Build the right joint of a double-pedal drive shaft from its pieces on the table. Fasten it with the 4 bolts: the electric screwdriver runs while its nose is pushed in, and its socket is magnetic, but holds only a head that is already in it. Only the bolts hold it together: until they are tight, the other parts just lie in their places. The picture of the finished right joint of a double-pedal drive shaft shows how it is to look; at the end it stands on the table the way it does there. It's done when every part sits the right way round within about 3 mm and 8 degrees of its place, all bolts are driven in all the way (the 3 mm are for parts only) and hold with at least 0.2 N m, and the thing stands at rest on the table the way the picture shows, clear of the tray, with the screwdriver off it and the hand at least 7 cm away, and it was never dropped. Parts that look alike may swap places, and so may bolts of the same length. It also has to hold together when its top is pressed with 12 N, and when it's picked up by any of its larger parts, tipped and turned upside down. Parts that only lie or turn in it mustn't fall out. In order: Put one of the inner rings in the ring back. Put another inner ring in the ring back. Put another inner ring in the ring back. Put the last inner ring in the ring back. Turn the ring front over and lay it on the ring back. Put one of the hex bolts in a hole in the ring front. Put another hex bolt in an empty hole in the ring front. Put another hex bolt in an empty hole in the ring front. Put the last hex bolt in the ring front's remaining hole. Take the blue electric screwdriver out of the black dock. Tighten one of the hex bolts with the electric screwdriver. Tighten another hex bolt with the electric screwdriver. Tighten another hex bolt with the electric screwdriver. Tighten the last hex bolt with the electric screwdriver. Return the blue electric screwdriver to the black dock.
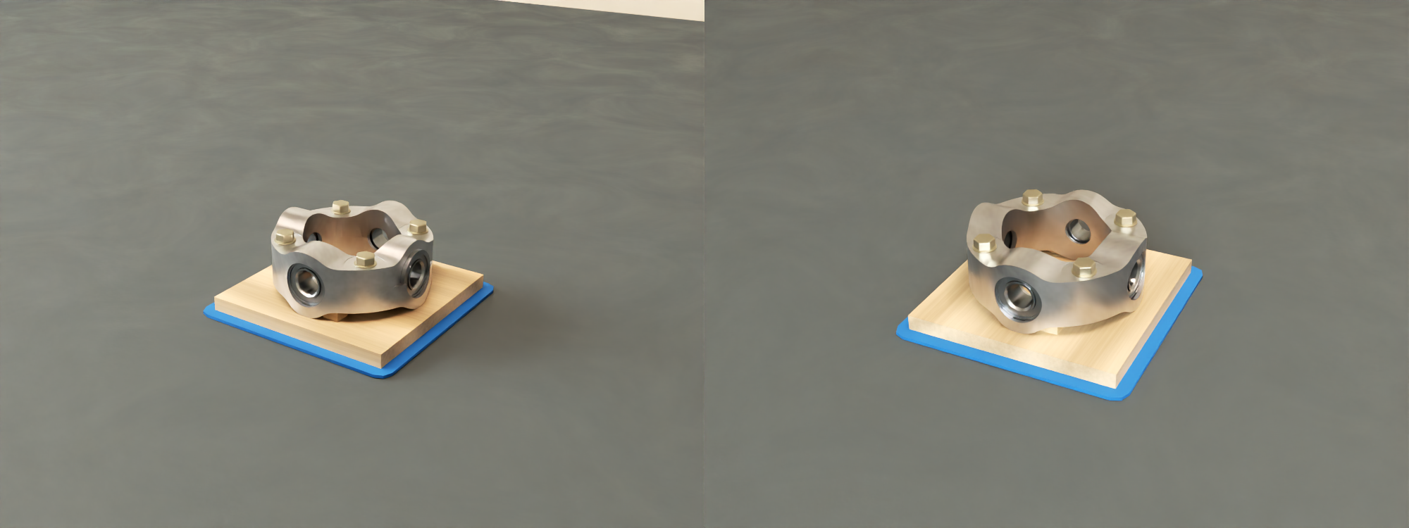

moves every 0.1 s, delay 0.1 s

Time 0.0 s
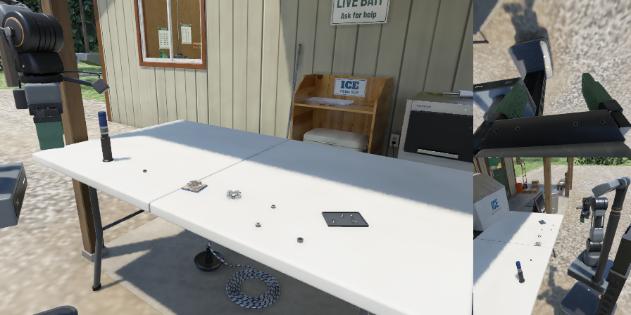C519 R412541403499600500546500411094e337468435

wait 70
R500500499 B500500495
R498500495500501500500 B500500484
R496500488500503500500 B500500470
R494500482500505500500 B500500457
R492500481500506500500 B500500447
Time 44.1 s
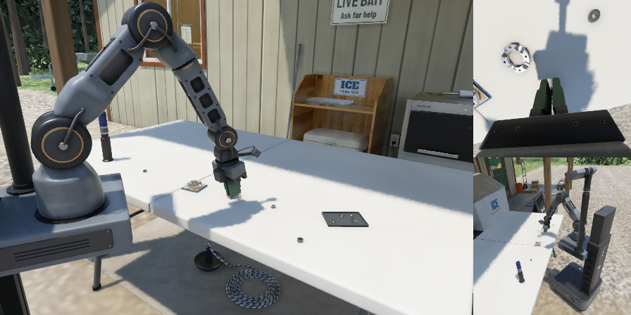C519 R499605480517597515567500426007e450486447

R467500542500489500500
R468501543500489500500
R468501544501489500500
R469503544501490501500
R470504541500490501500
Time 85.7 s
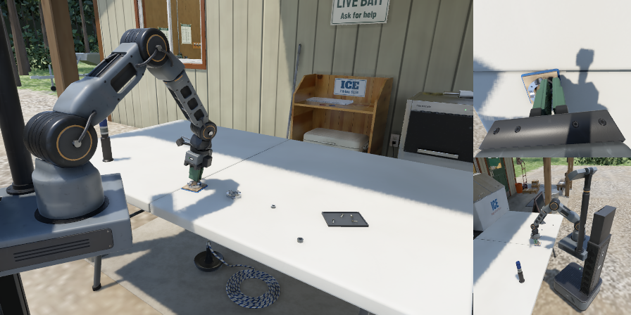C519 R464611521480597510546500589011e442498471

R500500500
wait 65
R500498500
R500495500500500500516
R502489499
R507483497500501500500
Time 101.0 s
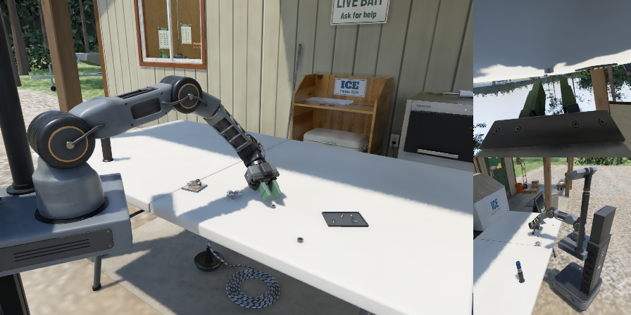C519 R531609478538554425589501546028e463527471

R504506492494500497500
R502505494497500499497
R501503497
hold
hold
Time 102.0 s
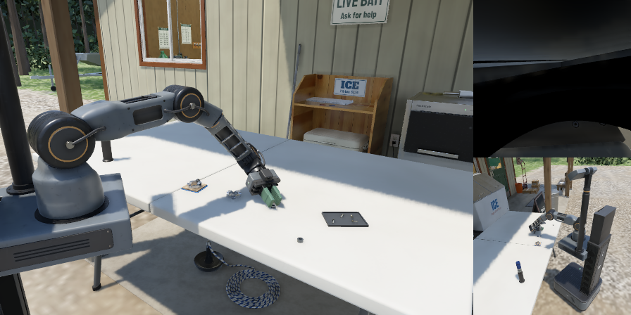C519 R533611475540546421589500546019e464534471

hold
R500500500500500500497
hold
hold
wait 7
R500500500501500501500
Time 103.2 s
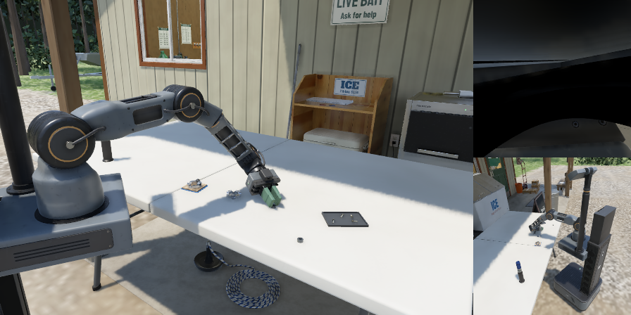C519 R533611475541546421589500546016e464533471

R501500499503500502500
R501500499507500503500
R501499498512500506500
R501499498516500508500
R501499498519500510500
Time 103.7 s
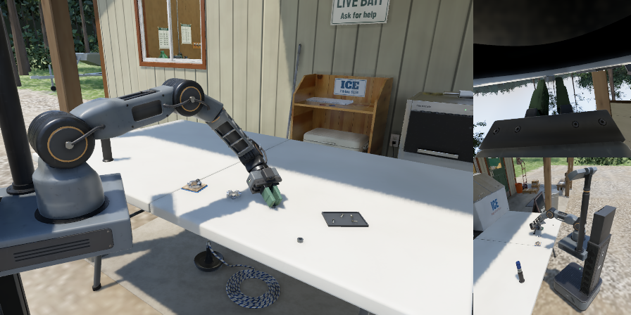C519 R533611474537558428589500546016e464529469

R501499498520500510500
R501499499521500510500
R502500499521500511500
R502502498520500511500
R501503498520500510500
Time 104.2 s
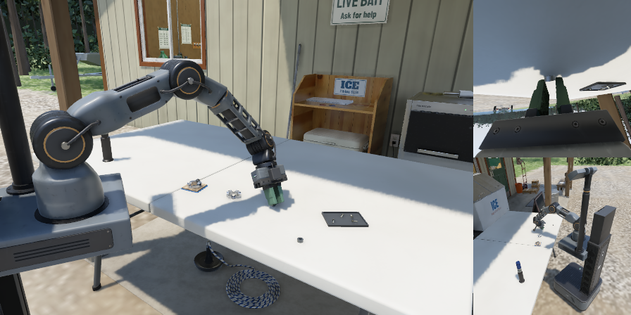C519 R534612473521588457589501546016e467515459

R500503499520500510500
R500503499520500510500
R501503499520500510500
R500503499520500510500
R500503500519500510500
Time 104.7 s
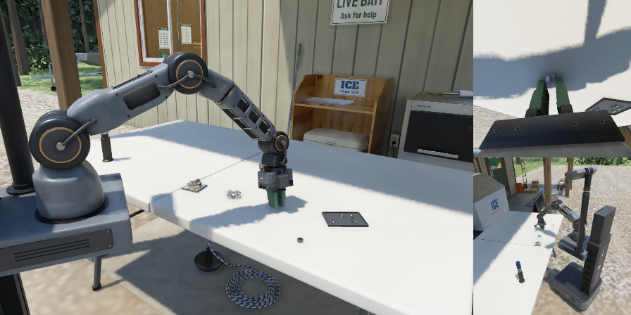C519 R534613473504599491589500546016e470512449

R500503500518500510500
R500503500514500507500
R500502500509500505500
R499502500
R500502500501500501500
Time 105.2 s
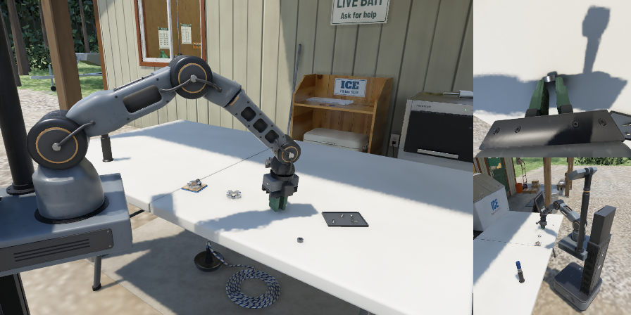C519 R534615473493599512589501546016e473513444

R500502499
R501502499
R501502498499500499500
R501502498
R501501498498500499500
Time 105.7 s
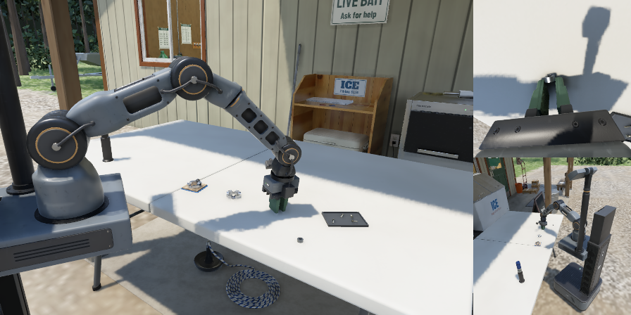C519 R534615472493599512589500546016e474514444

R501501498497500499500
hold
R500500500499500499500
hold
hold
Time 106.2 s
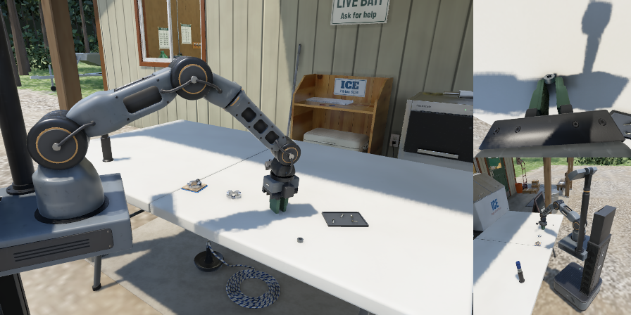C519 R534616472495599509589500546016e473514444

hold
R500500500500500500513
hold
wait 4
R500500500500502500500
R499500500500505500500
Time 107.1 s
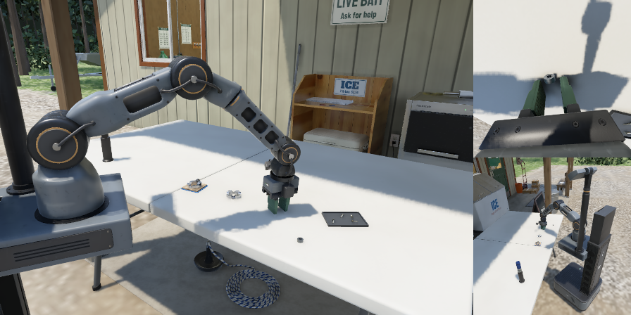C519 R534616472495599509589500546029e473514444

R497499501501511501500
R496498503501520501500
R496498504502527500500
R496498505503531500500
R497498505503534500500
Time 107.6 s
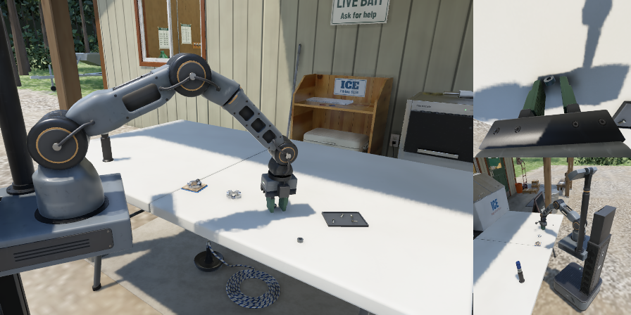C519 R533615473497599511598500521029e472512444

R499498506503535500500
R500498507503535500500
R501498506503535500500
R503497505502535499500
R504497504502535498500
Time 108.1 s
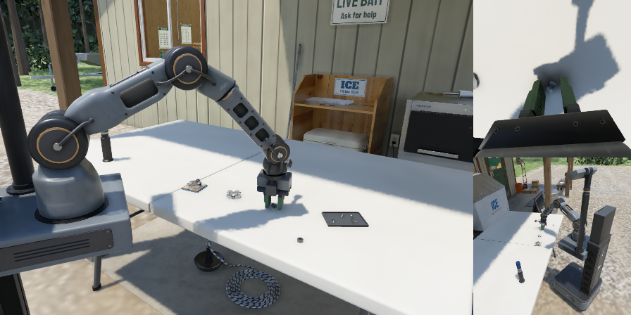C519 R532614476507599515589500454029e470508445

R504497503502534498500
R505497502502532498500
R505497501502527499500
R503499501501519499500
R502499500500511499500
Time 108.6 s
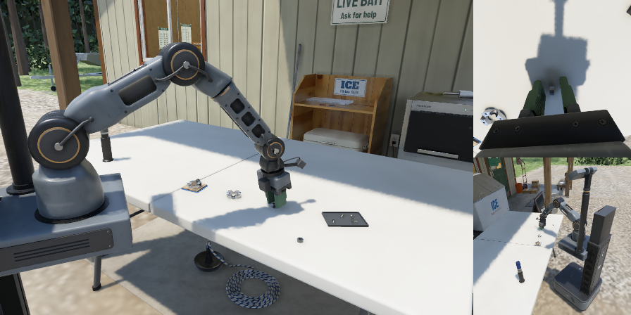C519 R534613477518598512555500416029e468506447

R501499500500505500500
hold
hold
hold
hold
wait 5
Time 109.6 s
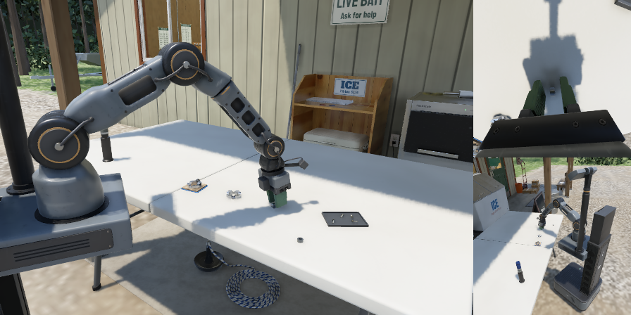C519 R535612477519598510546500411029e468506447

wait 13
R499501500
R498502500500500500497
hold
hold
hold
R500500500500500500497
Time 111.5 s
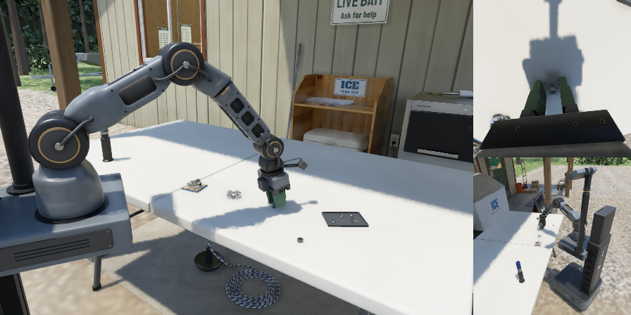C519 R535613477519598510546500411026e468506447

hold
R500500500500500500497
hold
R500500500500500500497
hold
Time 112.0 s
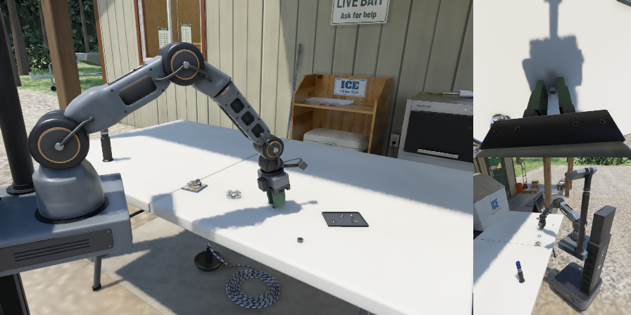C519 R535613477519598510546500411017e468506447

R500500500500500500497
hold
R500500500500500500497
hold
R500500500500500500497
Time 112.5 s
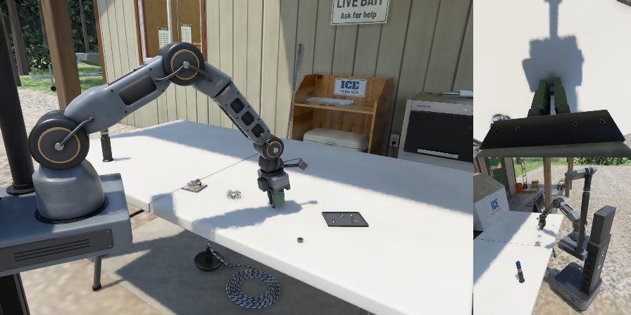C519 R535613477519598510546500411011e468506447

hold
hold
hold
R500500500500500500497
hold
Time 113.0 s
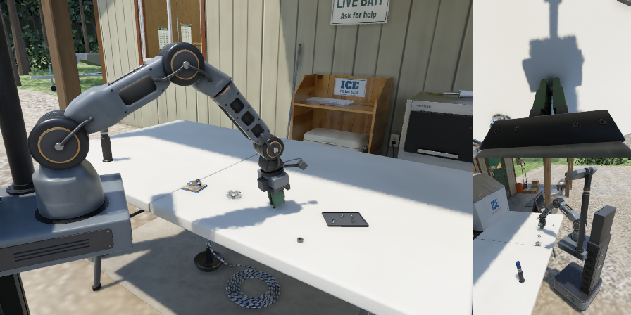C519 R535613477519598510546500411007e468506447

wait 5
R500499500
R500497500
R499493500
R496486501500502500500
R487481506500505500500
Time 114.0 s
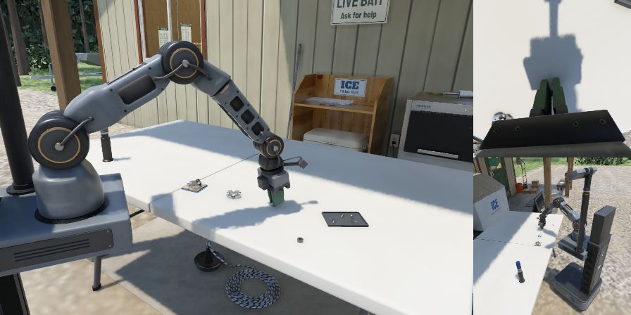C519 R534610477519598510545500411007e467504447

R472479513500511500500
R460481518500515500500
R454484520500517500500
R453488521500518500500
R454492522500519500500
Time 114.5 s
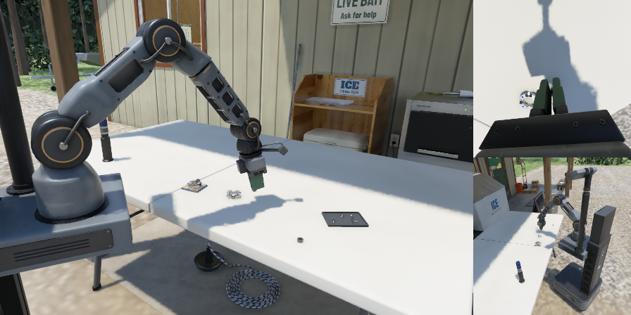C519 R517602485522597505524500403007e457494450

R454495522500519501500
R452497523500519501500
R451499522500519501500
R451500522500519500500
R452501521500519500500
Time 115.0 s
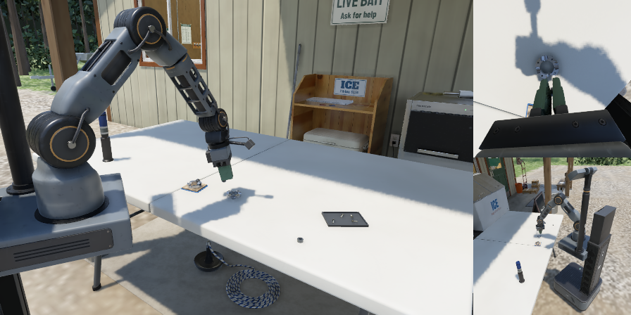C519 R492599496522597497491499400007e444487457

R452502521500519501500
R454505520501519501500
R456510520501518500500
R464514515500514500500
R477516509500508501500
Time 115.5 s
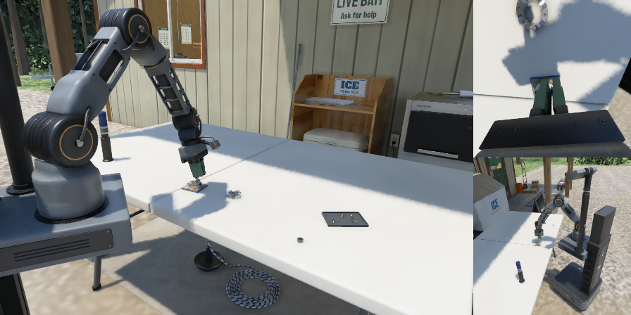C519 R467603508521597490457500410007e431488467

R491513504500504501500
R499509501
R501504501
hold
hold
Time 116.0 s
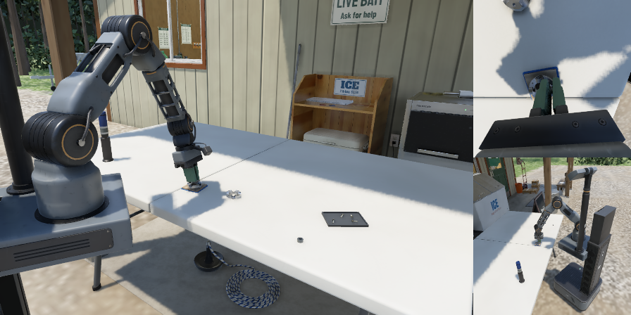C519 R465607509520597489454499411007e432490470

R500500500
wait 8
R500502499
R499505499501500500500
R499506500
R500504501
R501503501
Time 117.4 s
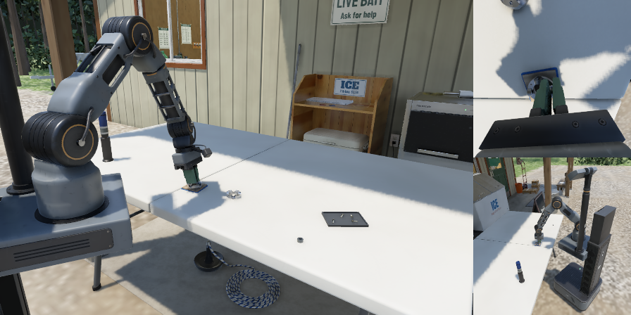C519 R465609509520597490454500411007e432491470

hold
R501501501
hold
R500502501
R500503501
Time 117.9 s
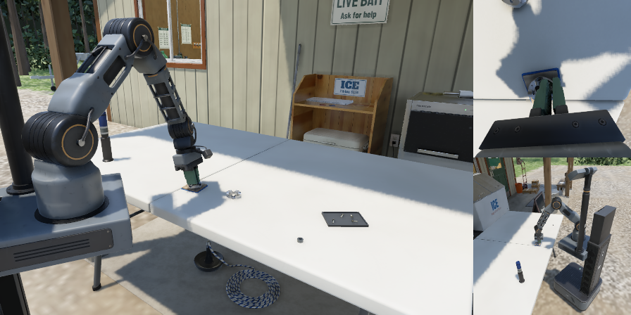C519 R465610509520597490454500411007e432492471

R501503501
R501503501
R501503500
hold
R501502501
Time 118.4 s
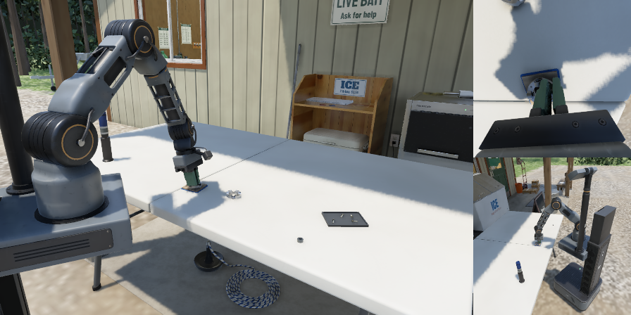C519 R465611509520597490454500411007e433492471

hold
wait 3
R501502500500500500505
hold
hold
hold
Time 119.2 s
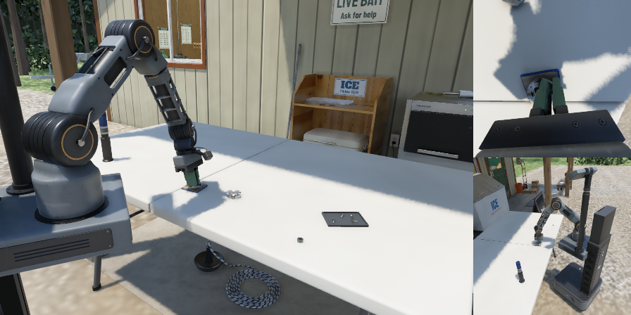C519 R465611509519598490454500411011e433493471

hold
R501501501
hold
hold
hold
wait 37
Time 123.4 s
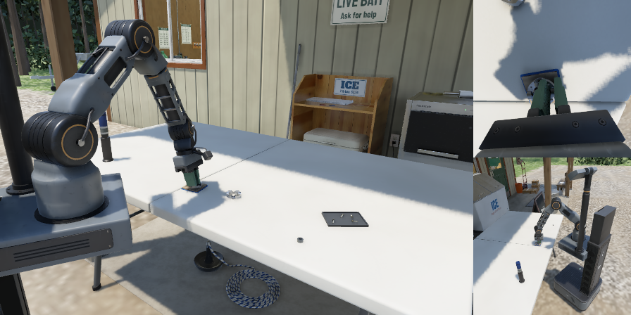C519 R465611509520597489454500411011e433493471

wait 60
R501499500
R502496500500499500517
R504489498500498500500
R509483493500495502500
R523482483498487505500
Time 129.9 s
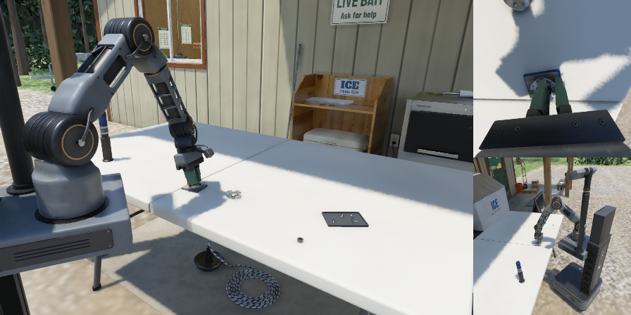C519 R466608508520598490456500410018e433491470

R536485473497479508500
R542490469497475510500
R542494468498474510500
R542497468500473509500
R541499468502472509500
